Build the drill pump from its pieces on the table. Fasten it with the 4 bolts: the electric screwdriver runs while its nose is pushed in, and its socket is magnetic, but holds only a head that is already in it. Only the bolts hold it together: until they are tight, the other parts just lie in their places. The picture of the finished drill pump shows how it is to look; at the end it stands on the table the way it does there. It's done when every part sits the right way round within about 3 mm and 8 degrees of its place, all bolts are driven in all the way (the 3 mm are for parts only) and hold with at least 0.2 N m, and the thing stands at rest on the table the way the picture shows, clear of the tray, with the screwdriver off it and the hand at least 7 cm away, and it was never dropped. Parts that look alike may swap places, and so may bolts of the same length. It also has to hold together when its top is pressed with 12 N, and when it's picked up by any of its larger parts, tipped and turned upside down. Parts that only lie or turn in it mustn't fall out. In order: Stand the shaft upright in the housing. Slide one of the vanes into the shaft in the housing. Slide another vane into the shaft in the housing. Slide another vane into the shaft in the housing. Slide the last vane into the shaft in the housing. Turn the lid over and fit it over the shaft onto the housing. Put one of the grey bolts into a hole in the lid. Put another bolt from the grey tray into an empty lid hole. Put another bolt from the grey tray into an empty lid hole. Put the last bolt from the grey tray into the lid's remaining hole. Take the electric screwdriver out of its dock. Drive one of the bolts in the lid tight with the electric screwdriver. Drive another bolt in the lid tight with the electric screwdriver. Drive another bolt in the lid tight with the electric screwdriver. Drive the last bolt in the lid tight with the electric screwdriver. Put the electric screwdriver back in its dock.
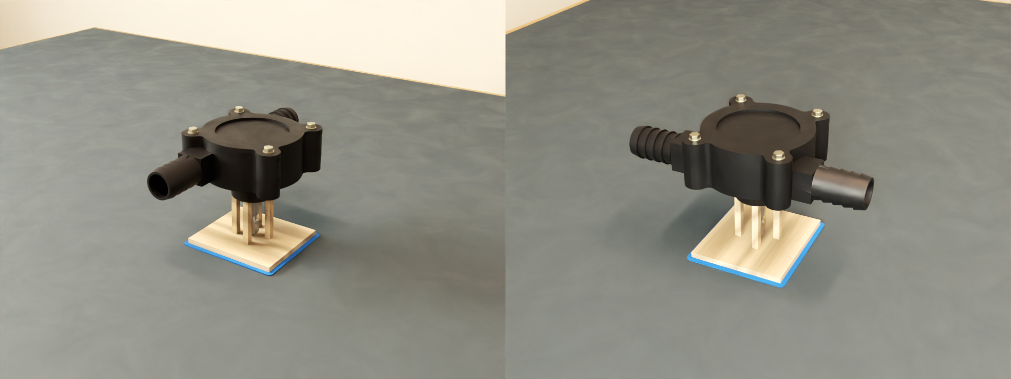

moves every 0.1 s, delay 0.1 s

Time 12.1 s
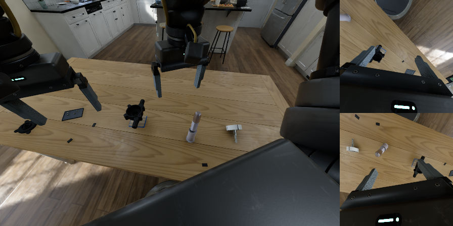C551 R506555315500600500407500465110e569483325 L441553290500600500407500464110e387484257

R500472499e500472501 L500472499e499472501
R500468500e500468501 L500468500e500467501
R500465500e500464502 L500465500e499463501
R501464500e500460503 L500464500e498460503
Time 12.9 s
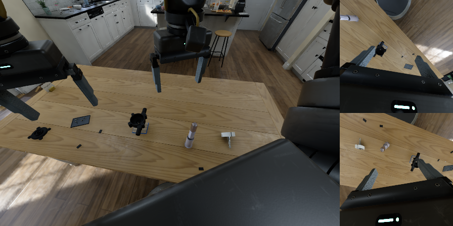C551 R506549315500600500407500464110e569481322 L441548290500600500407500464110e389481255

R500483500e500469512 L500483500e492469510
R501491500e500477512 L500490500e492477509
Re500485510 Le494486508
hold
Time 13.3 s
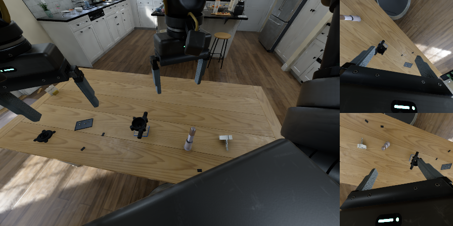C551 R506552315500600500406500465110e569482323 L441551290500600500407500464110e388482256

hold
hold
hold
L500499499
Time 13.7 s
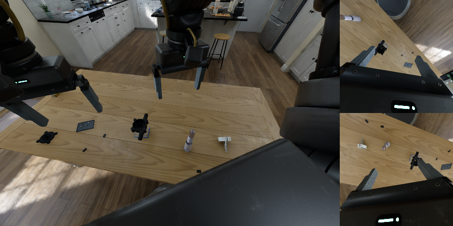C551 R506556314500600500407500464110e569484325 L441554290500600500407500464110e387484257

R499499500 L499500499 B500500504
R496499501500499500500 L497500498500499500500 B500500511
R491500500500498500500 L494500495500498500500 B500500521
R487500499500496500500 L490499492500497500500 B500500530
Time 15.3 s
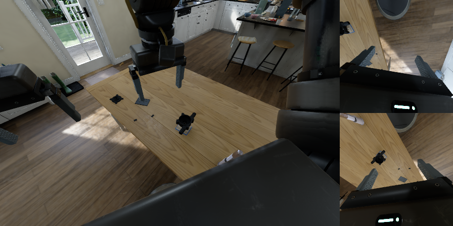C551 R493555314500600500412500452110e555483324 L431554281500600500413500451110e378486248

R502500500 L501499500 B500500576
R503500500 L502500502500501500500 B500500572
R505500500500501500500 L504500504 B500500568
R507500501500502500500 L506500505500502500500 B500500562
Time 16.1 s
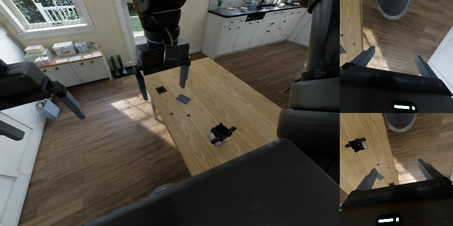C551 R496556314500600500411500455110e559482324 L433554283500600500411500455110e380486251

R515499501500504500500 L510500510500504500500 B500500524
R515500501500504500500 L511500511500504500500 B500500514
R516500501500504500500 L512500511500504500500e512496508 B501500505
R515500501500504500500 L511500509500504500500 B509500500
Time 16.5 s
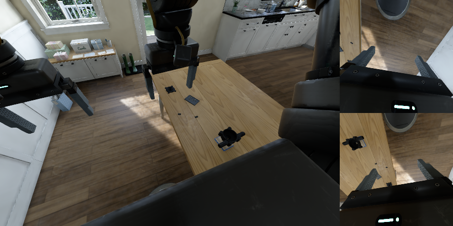C551 R501555314500600500408500460110e564483325 L437554287500600500409500459110e383486255

R512500501500503500500 L509499508500503500500 B522500499
R505501503499502500500 L504501508500502500500 B535500500
L499503509 B546500500
R497502506 B554500499
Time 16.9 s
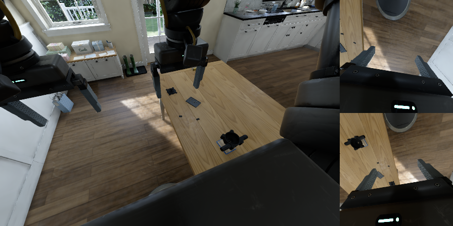C551 R506555315500600501407500464110e567483327 L440554290500600501407500464110e385484259

R499501503 B559500499
B560500499
B557500499
B550500500
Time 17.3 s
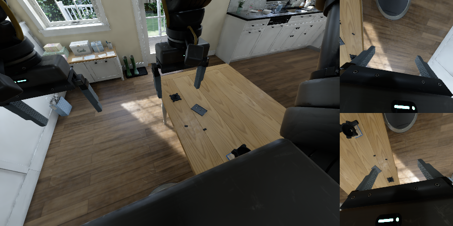C551 R506555315500600500407500464110e569483324 L441554290500600500407500464110e387484257

B540500500
L500499497 B527500500
B513500500
B502500497
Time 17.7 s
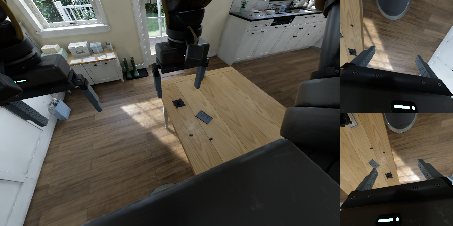C552 R506556314500600499407500464110e570483323 L441555290500600499407500464110e387484256

R505498494501501500500 L505498496501501501500 B499500491
R508499496501502500500 L507498501500502500500 B499500484
R510500501500503500500 L508500508500503500500 B500500476
R511501504499504500500 L508501511499503500500 B500500469
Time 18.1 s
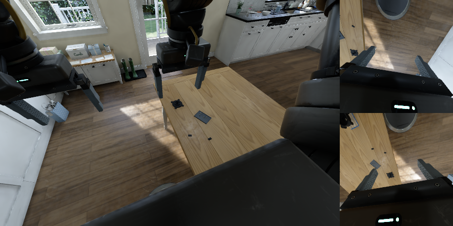C551 R507555315500600501406501465110e570484326 L441554291500600500406500465110e388484259

R512501502499504500500 L509501510500504500500 B500500462
R513500498500503501500 L510500506500503500500 B500500456
R512499496501503501500 L511499504500503500500 B500500450
R511499497500503500500 L510499504500503500500 B500500444
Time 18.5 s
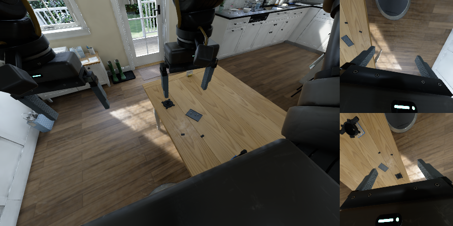C551 R513555314500600500404500471110e578485323 L445554294500600500405500470110e393484264

R510500499500503499500 L508500506500503500500 B500500439
R509500501500503500500 L507500507500503500500 B500500434
R509500500 L507500506500503500500 B500500429
R509500498500502500500 L508500504 B500500425
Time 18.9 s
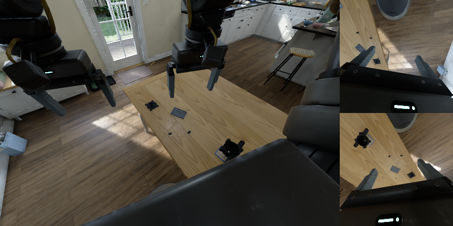C551 R516555314500600500403500474110e579485324 L448554296500600499404500474110e395483263

R509500497500502500500 L508499502501502500500e508493498 B500500423
R507499498500502500500 L506499501501502500500e508489492 B500500421
R504499498 L503499501e508488491 B500500419
R503500499500501500500 L502500501500501500500e507491493 B500500417
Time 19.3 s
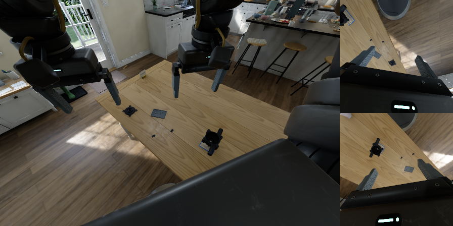C551 R519556314500600500403500477110e582486324 L451554298500600500403500477110e397481263

R502500499500501500500 L502500501500501500500 B500500417
R502500500 L501500501e504495496 B500500416
B500500419
R500499499 B500500419
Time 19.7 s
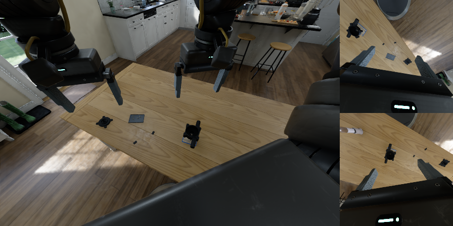C551 R520556313500600500402500478110e583486323 L452554299500600500402500478110e400478261

R498499499 L499500498e497504503 B500500420
R497500499 L498500498 B500500424
R496500500500499500500 L496500498500499500500e493508506 B500500427
R495500500 L495500497500498500500 B500500431
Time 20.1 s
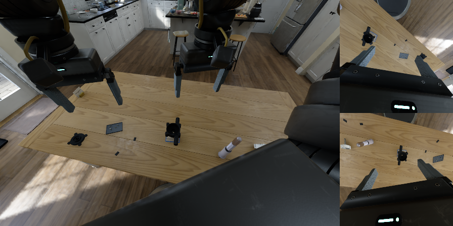C551 R520555313500600500402500478110e582486324 L451554299500600500403500478110e399479261

R494500501500498500500 L495500496500498500500e492508504 B500500436
R493500500500498499500 L494500496500498500500 B500500440
R492499500500498499500 L494500495500498500500 B500500445
R492500500500498500500 L493500495500498500500e493504499 B500500452
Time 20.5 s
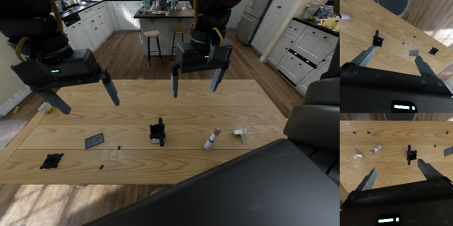C551 R517555314500600500403500476110e580485324 L449554297500600500403500475110e396482262

R491500501500497500500 L492500494500497500500 B500500457
R490500501500497500500 L492500494500497500500 B500500464
R489500501500497500500 L491500493500497500500 B500500471
R488500501500497500500 L490500493500497500500 B500500479
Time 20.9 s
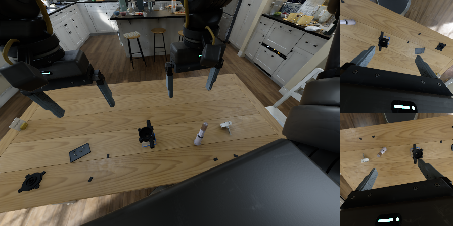C551 R514555314500600500404500472110e576485324 L447554295500600500404500472110e393483261

R487499500500496500500 L489500492500496500500 B500500487
R487499500501496500500 L489500492500496500500 B500500494
R487500500501497500500 L490500492500497500500
R490500500500497500500 L493500494500498500500
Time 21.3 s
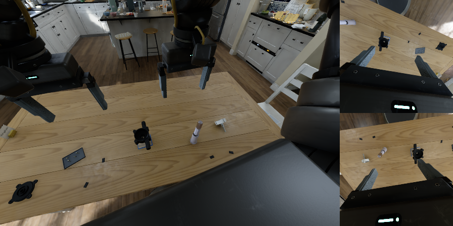C551 R509555314500600500405500467110e571484325 L443554292500600500406500467110e389483258

R494500500 L495500496500498500500
R497500500 L498499498
L500499499
hold
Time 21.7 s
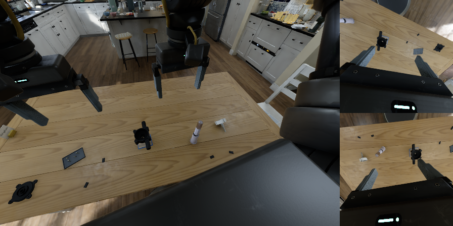C551 R506555314500600500406500465110e569484325 L441554290500600500407500464110e387484257

hold
hold
hold
hold
hold
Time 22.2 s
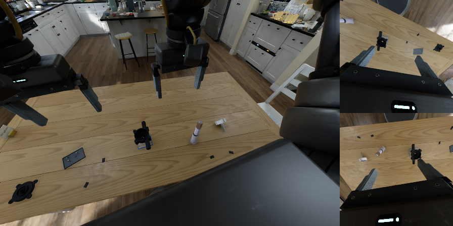C551 R506555314500600500406500465110e568484325 L441554290500600500407500464110e387484257

hold
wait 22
R500500500500500500460 L500500500500499500460
R502503502500503500460 L499502503501496500460e502497497
R506507504499506500460e506500499 L498505508501491500460e504494495
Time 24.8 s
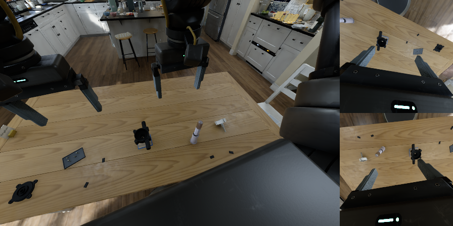C551 R506555315500600500406500465103e568484325 L441554290500600500407500463110e387484257

R512514508498512499460e513499497 L497510516502483500460e508490495
R518521512498519499460e517499496 L497516523504474500460e511491498
R525529517497526498460e520503499 L495522531505464500460
R529534521497530497460 L493527538506456499465
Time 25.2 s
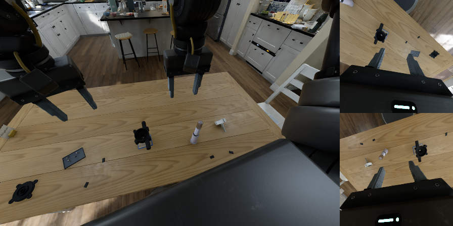C551 R512562318501600497401501485059e573484325 L439559298499600504421502439054e390481255

R531537524497533496469 L491530543507452498500e503518527
R532539526497534496500 L490531543508450497500
R533539525497535495500e522529515 L490531541509449496500
R533539523497535495500 L491530538509449495500
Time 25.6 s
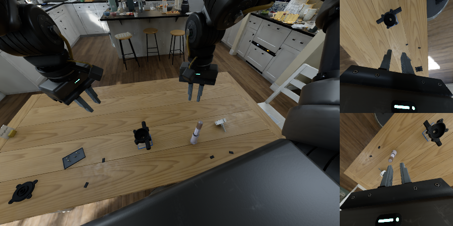C551 R524578328504600491405507531021e582493330 L435571314497599511476510403026e392487265

R532538522498535494500 L491530534510450494500
R532539522498534493500 L490531532510450493500
R533540523499534492500e516528509 L490532531510450491500
R533540524499534492500 L490531529510451490500
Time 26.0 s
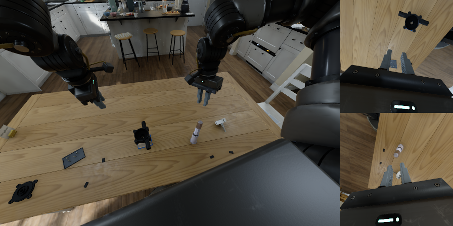C551 R537594338507599484432516572021e589505336 L431584328494598521545521413026e391497275

R533539524499534492500 L490531525511451489500e495526515
R533538523499534491500 L490531521511451488500
R533539523500534490500 L490531517512451487500
R532539524500534490500 L489531514512452485500
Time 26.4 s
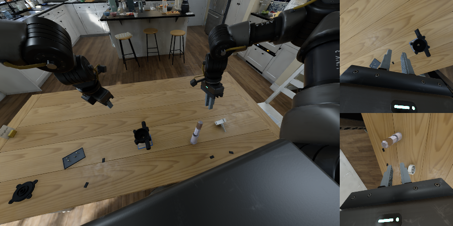C551 R551610347510597478476524594021e595517339 L427596338491595529592519466026e389509281

R532539525500534490500 L489531511512452484500
R532540524501534489500 L488531507512453483500
R532540523501533488500 L488531503512454482500e488528502
R532540523501533488500 L487531499512454481500
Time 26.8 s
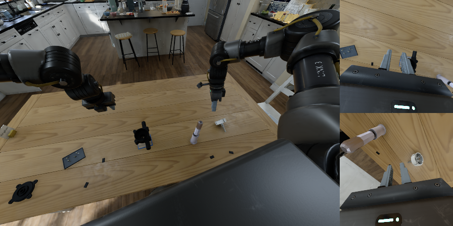C551 R564626357513595472526524594021e597528342 L423609342489592539595498532026e384522284

R531539524501533488500 L488531495513454480500
R531539524502532487500 L487531491513455479500
R529538523502531487500 L487530487513456478500
R528536522502529487500 L486531484513456477500
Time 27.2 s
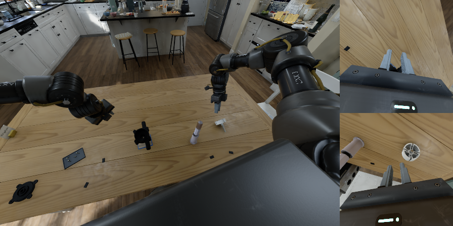C551 R577643367515593467569514571021e593541346 L418622339487587547552466578026e378535283

R524531518502524489500 L486530481513457476500e482533487
R518528515502518492500 L485531478514458475500
R511529510501512495500 L485530475514459474500
R506530506501507497500 L485531472515459473500
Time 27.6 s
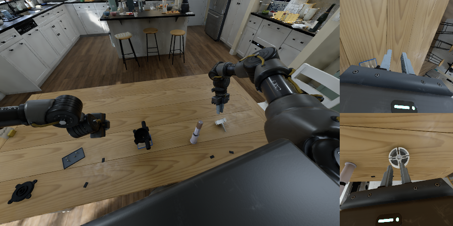C551 R587654373517591463589502546021e585554348 L412633332485582555486443581026e370548278

R502527502 L485531470515459472500e477539468
R500519501 L486530468514462472500
R500510501 L488524471512469476500e476536454
L491520475510476480500
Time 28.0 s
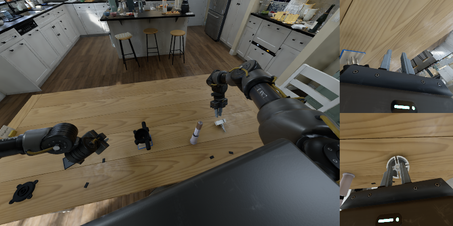C551 R588666374517591462591500542021e578565349 L406647319482576562428447545026e361565264

R499499500500500500500 L494516480509479482500e481538443
L494516481509480483500e484543434
L493514481508482484500e491541435
R500500500 L492512482508484486500e498537443
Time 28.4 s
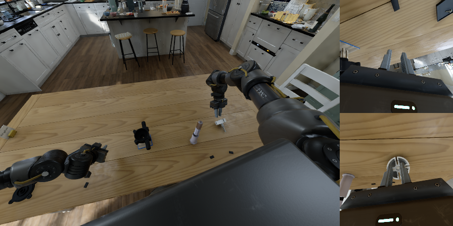C551 R588665374517591462591500542021e578565349 L404654311481573566408464513026e354580243

L492510485508485486500e504534452
L491512485509485486500
L491514484510484484500
L491518483509484485500
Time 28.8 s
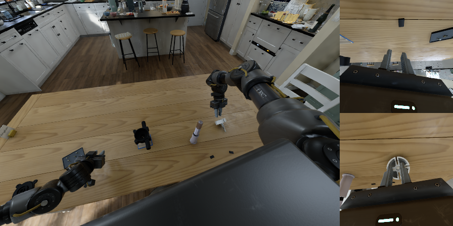C551 R588665375517591462591500542021e578566349 L401659304480570569402484489026e354593223

L494523488507488489500
L497526493505493493500
L499523498
L500516499501499499500
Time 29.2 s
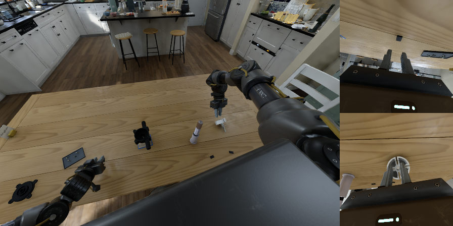C551 R588665375517591462591500542021e578566349 L398668299480567572404500473026e358601216

L501509500
hold
hold
L500499500
hold
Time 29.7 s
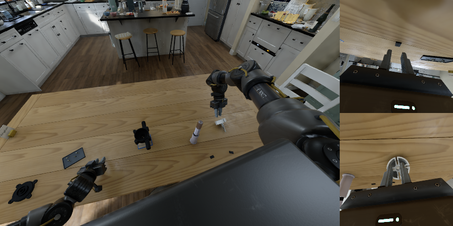C551 R588665375517591462591500542021e578566349 L398672299480566572404500473026e359603215

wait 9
R501502498
R502505496
R504508494
R505509493501501499500
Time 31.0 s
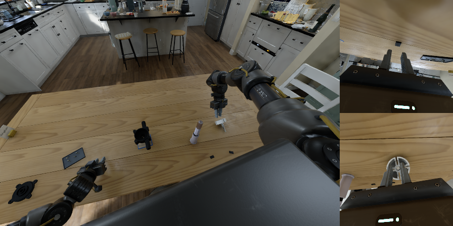C551 R588666374517591462591501542021e579566349 L398671299480566572404500473026e359603215

R504508493
R503506493500500500500
R503504493
R503503494
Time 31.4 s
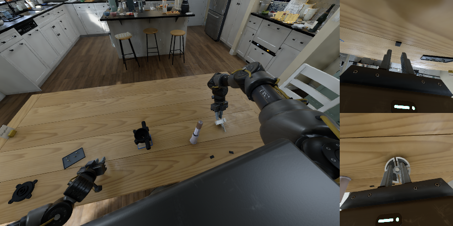C551 R589669371518591463591500542021e582567348 L398671299480566572404500473026e359603215

hold
hold
R500500499500500500479
hold
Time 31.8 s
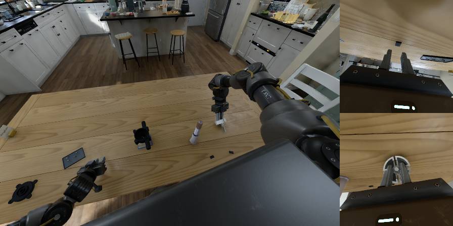C551 R590670370518591463591500542021e584567348 L398671299480566572404500473026e359603215

hold
hold
hold
hold
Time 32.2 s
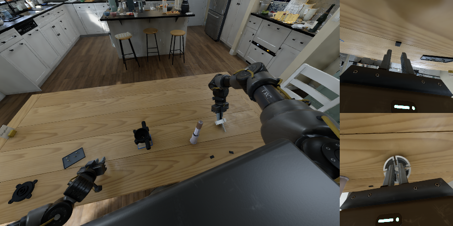C551 R590670370518591463591500542012e584567347 L398671299480567572404500473026e359603215

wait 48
R500497500
R500493500
R500485500
R499476500500500501500
R494470499500500504500
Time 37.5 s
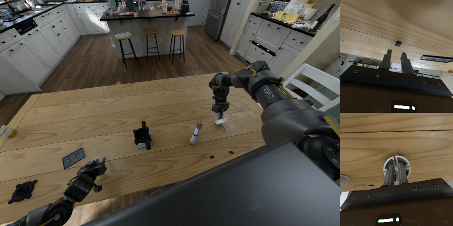C551 R590667369518591463591500542012e585564347 L398671299480567572404500473026e359603215

R488469496501499510500
R480471494502498518500
R471472491504498526500
R463470489505498532500
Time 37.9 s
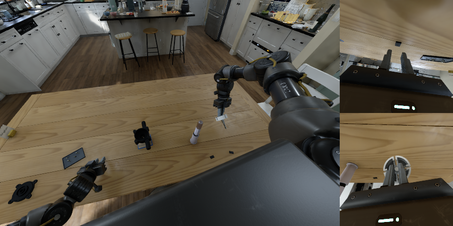C551 R586656368506593465589511544012e596554345 L398671299480567572404500473026e360603215

R456467487507497537500
R452465487509497539500
R451465486511497538500
R450467486512498535500e539506463
